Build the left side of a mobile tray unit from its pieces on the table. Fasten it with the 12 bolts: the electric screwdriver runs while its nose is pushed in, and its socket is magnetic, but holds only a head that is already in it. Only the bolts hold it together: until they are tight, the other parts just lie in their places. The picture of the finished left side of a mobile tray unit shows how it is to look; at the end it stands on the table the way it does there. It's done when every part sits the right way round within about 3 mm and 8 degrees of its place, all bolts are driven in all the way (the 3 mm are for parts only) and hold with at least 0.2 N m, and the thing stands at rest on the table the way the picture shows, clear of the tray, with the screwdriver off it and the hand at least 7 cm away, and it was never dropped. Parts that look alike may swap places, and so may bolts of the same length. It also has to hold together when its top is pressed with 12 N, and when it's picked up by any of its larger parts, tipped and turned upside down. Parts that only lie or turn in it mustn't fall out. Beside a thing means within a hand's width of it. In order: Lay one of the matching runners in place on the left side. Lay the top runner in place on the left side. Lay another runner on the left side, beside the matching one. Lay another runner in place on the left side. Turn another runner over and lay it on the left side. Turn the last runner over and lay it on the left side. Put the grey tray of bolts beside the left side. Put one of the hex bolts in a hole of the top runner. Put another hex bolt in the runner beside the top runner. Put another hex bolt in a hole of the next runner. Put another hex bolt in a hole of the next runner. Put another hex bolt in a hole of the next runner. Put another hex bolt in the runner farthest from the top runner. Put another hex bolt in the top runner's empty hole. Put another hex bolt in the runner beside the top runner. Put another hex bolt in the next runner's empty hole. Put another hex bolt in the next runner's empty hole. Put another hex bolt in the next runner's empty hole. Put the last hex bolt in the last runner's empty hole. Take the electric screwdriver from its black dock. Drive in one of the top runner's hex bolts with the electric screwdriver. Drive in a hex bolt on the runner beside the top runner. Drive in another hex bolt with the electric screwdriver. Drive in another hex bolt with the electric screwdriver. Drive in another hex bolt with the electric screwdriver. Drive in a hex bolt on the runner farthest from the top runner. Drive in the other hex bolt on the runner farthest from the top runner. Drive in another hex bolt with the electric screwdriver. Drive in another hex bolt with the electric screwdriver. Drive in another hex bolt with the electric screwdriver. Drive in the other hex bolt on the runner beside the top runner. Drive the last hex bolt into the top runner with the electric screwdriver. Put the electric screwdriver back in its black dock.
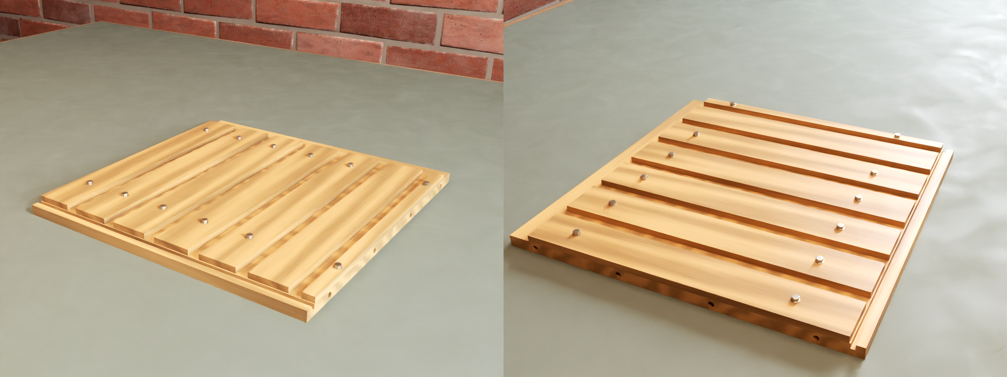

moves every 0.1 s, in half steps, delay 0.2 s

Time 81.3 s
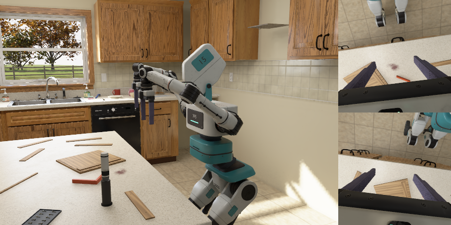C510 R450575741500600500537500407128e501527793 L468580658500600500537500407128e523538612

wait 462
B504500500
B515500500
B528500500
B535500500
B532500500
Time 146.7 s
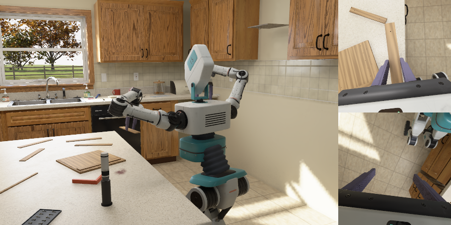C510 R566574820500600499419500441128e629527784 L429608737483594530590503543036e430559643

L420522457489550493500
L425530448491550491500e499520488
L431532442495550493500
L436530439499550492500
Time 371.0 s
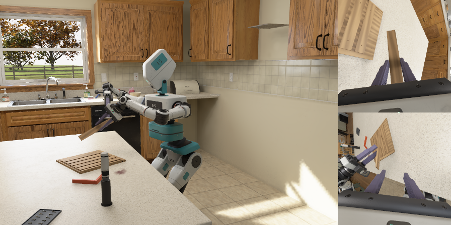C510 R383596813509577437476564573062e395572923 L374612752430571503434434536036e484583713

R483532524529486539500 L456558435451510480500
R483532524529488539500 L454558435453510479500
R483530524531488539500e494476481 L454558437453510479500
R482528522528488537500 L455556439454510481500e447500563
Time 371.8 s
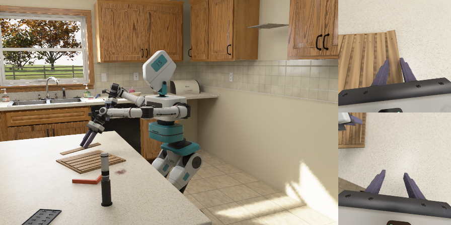C510 R375609822470591472441505581062e391562915 L355636726453578460430495572036e460581736

R498502502 L496522496
L498506502
hold
hold
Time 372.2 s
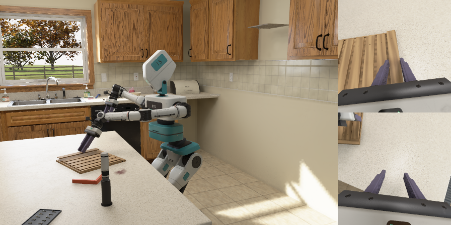C510 R375610823467591475440500580062e391563914 L354641724453577456431499572036e459585739

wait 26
L500502500
L500506502500502500500
L502508502
L502508500500500502500
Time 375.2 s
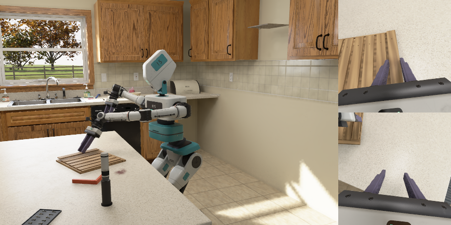C510 R375610823467591474440501580062e391563914 L354642724453577457431499573036e459585739

L502508500
L502508500
L500506500
L500506500
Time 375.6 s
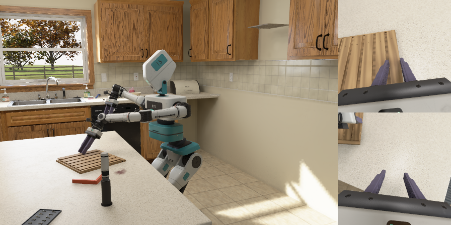C510 R375610823467591474440501580062e391563914 L354644724452577457431498573036e460586738

L500506500
hold
hold
hold
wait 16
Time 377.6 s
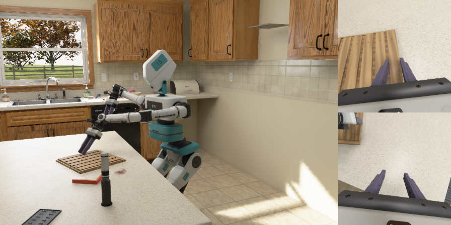C510 R375610823467591474440501580062e391563914 L354644724452576457431498573036e459586738

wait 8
L500506500502500500514
L500506500502500500503
hold
hold
hold
hold
hold
hold
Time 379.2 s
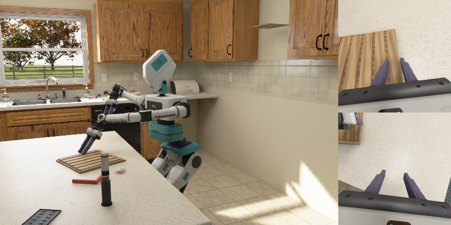C510 R375610823467591474440501580062e391563914 L354645724452577457431498573039e460587738

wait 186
L502502500
L504502502
L509500507
L514498514
L520494520
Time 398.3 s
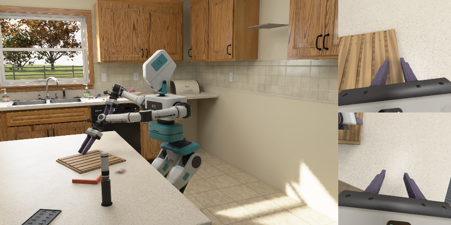C510 R375610823467591474440501580062e391563914 L355645725452577457431498573039e460586737

L525490523e512482482
Re500498500 L527482523
L529472525e512478482
Re500506498 L536464518502500498500
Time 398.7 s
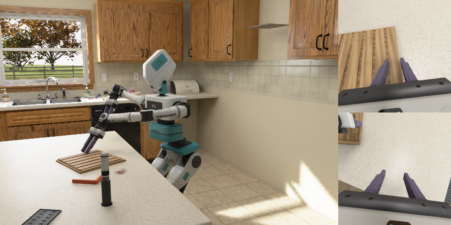C510 R375609823467591474440501580062e391562914 L359643729452577457431498573039e463584733

L549450508502502496500
L566458498503502494500
L579464489505502493500
L591472483505504493500e566472442
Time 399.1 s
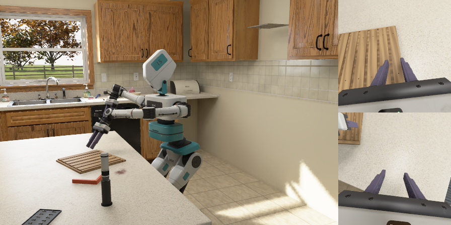C510 R375610823467591474440501580062e391562914 L369634732453578458432498573039e469578725

L594474481505504493500
L596474481505502491500
L595474483505502491500
L593474483505502491500
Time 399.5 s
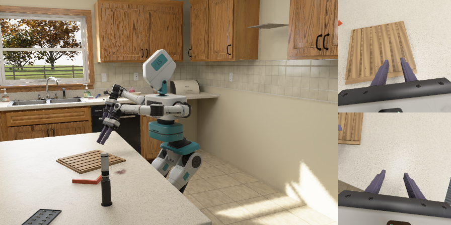C510 R375610823467591474440501580062e391562914 L389628729455581462434498575039e485573713

L594476479505502491500
L594474479505504491500
L592474481505504493500
L592474481505502493500
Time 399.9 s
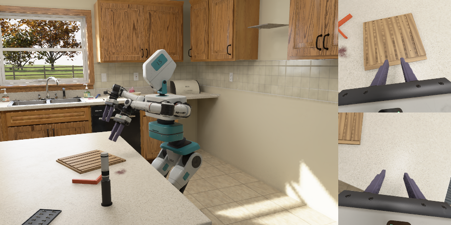C510 R375610823467591474440501580062e391562914 L410622725458584466436499576039e503571705

L594474481505502491500e587488488
L595472483505504491500
L595472483505504491500
L593474483505504491500
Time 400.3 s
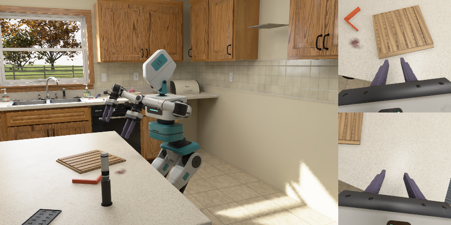C510 R375610823467591474440501580062e391563914 L431616720461587470437499578039e523569701

L587476484505502491500
L571480486503502494500
L549486490504502496500
L528492495
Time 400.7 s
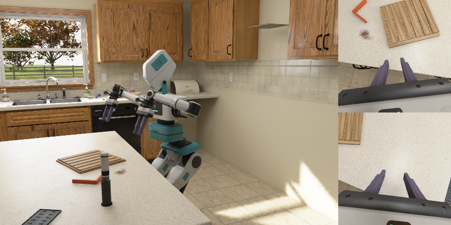C510 R375610823467591474440501580062e391563914 L451611717465590474439499579039e540571702

hold
hold
L500500500
hold
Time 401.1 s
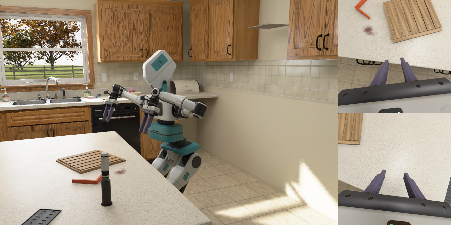C510 R375610823467591474440501580062e391563914 L456609716466591475440499580039e543572703

hold
R500500498 L502500498 B500500505
R501500490500498500500 L509500495500498500500 B500500512
R502500480500496500500 L519500492500496500500 B500500520
R503500475500494500500 L525500493500494500500 B500500527
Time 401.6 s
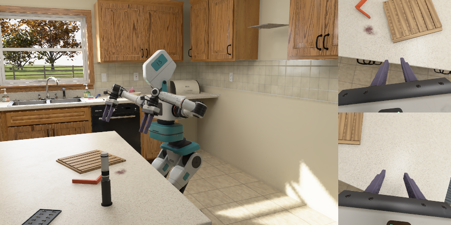C510 R375610821467591474439501579062e389562911 L457609715466591475439499579039e547572704

R505500473500494502500 L527500493500494500500 B500500535
R507500471500494502500 L527500493500494500500 B500500542
R507500471500494500500 L527500493500494500500 B500500548
R507500475500494500500 L526500495500494500500 B500500554
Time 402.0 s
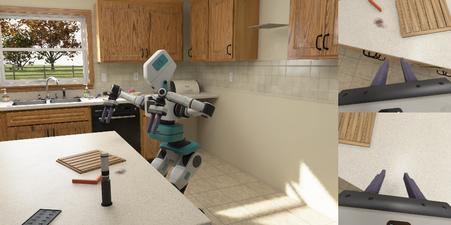C510 R378610804471591470429500570062e380560894 L474609711470591470429499570039e565574711

R507500477500494500500 L524500497500494500500 B500500560
R509498477498494500500 L524500499500494500500 B500500565
R510500481498494500500 L522500499500494498500 B500500570
R510500485500496500500 L518500502 B500500574
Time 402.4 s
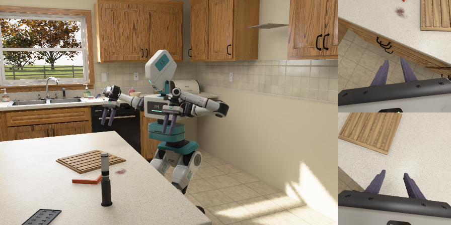C510 R387610778478591465415500553062e371558866 L502609708477591464415499553039e590575728

R509500487500496500500 L516500502500496500500 B500500576
R507500489 L514500502 B500500578
R507500491500498500500 L510500503500498500500 B500500580
R505500493500498500500 L506500503 B500500581
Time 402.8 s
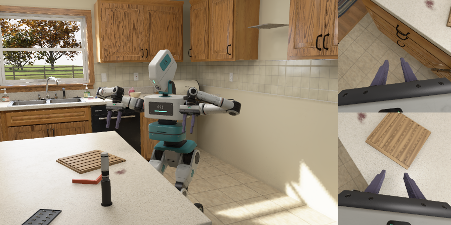C510 R405610750488591460404500528062e368557832 L534609713487591459404499528039e615576755

R504500498 L504500502502498500500 B500500581
R502498500 L502500502 B500500580
L500500500 B500500578
R496500502 L498500498 B500500576
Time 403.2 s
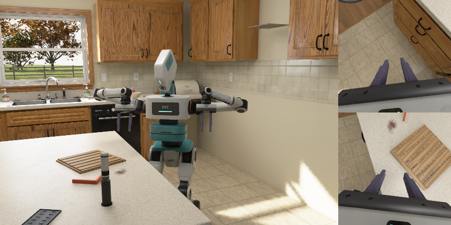C510 R430610728499591458400500503062e373557798 L565609726498591458400499502039e631576787

R492500503 L495500495500502500500 B500500574
R490500503500502500500 L491500493 B500500570
R491500505500504500500 L491500491500502498500 B500500565
R485500506500504498500 L489500489500504498500 B500500560
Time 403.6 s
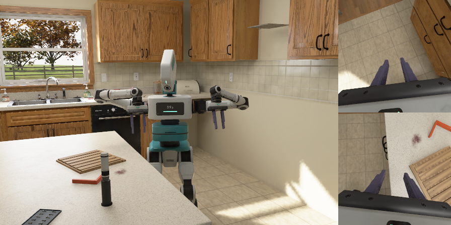C510 R456610715509591459402500479062e383557771 L588609743508591459402499480039e638576817

R480500504500504498500 L488500487500504500500 B500500555
R480500504500504500500 L486500486500504500500 B500500549
R478500505500506500500e487498514 L486500484500506500500 B500500542
R476500505500506500500 L486500480500506500500 B500500535
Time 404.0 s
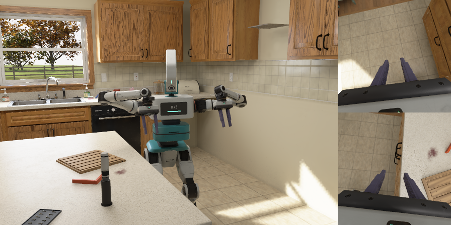C510 R474610710515591461406501465062e393559753 L600609758515591461406500465039e638575837

R474500505500506500500 L483500478500506500500 B500500527
R472500505500506500500 L483500478500506500500 B500500520
R470500505500506500500 L483500478500506500500 B500500512
R470500505500506500500 L483500476500506500500 B500500505
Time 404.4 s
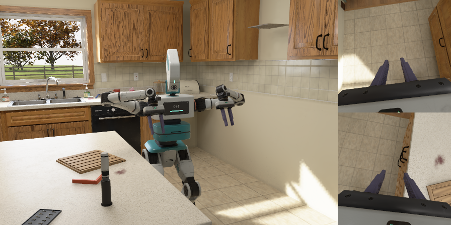C510 R481610709517591462408501460062e396560747 L604609763517591462409500460039e638573844

R474500503500506500500 L485500476500506500500
R480500502500506500500 L488500483500506500500e499490488
R488500503 L493500491
R492500503 L495498495
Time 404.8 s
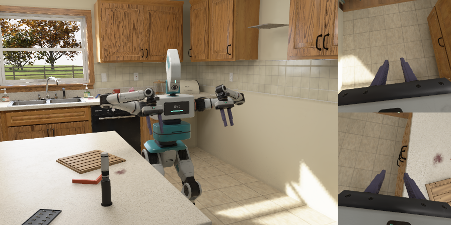C510 R477610709516591461407501463062e393563749 L602609760515591461407500462039e637572840

L500500498
hold
R502500500
hold
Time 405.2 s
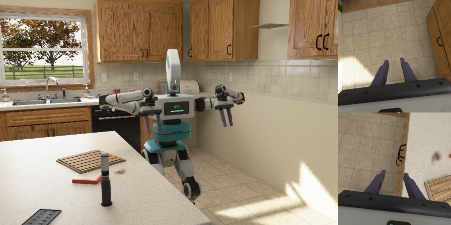C510 R476610710516591461407501464062e392563750 L601609759515591461407500463039e637571840

hold
hold
B501500500
B505500500
B510500500
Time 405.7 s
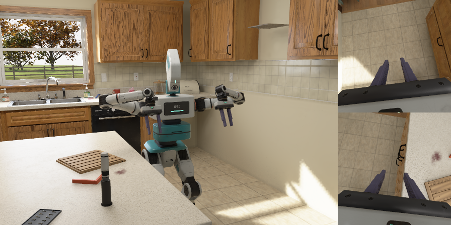C510 R476610710516591461407501464062e393563749 L601609759515591461407500463039e637571840

B516500500
B522500500
B528500500
B533500500
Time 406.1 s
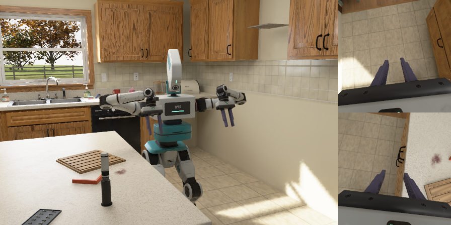C510 R478610704516591461407501464062e395563743 L604609753515591461407500463039e640571833

B538500500
B543500501
B547500501
B551500500
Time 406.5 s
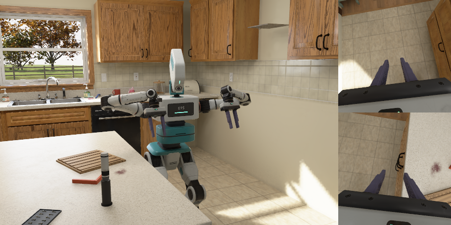C510 R485610688516591461407501463062e401563728 L610609737515591461407500463039e646571818

B555500500
B559500500
B562500500
B564500501
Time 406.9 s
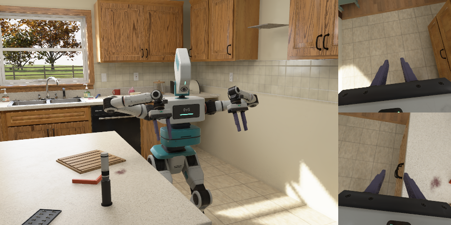C510 R494610665516591461407501463062e410563705 L619609715515591461407500463039e655571795

B566500501
B569500500
B571500500
B571500501
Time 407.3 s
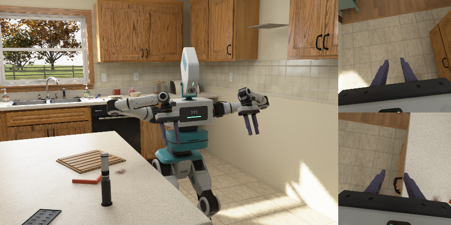C510 R505610638516591461407501463062e421563677 L630609687515591461407500463039e666571768

B571500501
B572500500
B572500500
B571500500
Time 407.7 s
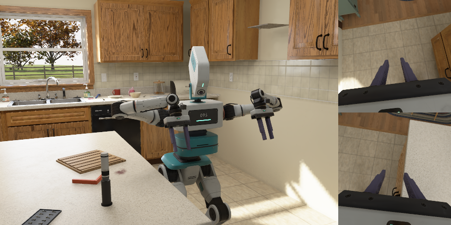C510 R517610608516591461407501463062e433563647 L642609657515591461407500463039e678571738

B569500501
B567500501
B565500500
B563500500
